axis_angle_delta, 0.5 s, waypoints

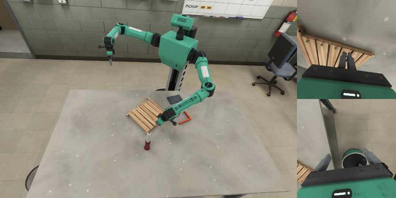R 558 -441 252, -1 0 -100, -69 -73 0, 106. L 744 269 62, 1 -40 -92, 100 0 1, 6. Base. Camera 1427 586 1127, -58 -37 -73, -60 80 8

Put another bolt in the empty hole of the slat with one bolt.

right position: 0.0 0.0 0.0
left position: 0.1 0.1 -0.9; gripper: 0.0
base: 0.0 0.0 0.0
